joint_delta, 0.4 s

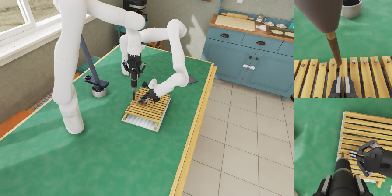R joints 30 17 -32 97 10 69 38, 286 -9 266, 0 0 -100, 97 23 0, 36. L joints 11 65 -39 78 1 77 137, 334 -2 71, -70 -12 -70, -8 99 -10, 4. Camera 678 -801 889, -26 69 -67, 92 40 5

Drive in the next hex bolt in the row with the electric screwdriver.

R499511477490512505584490 L500503502504503491502503
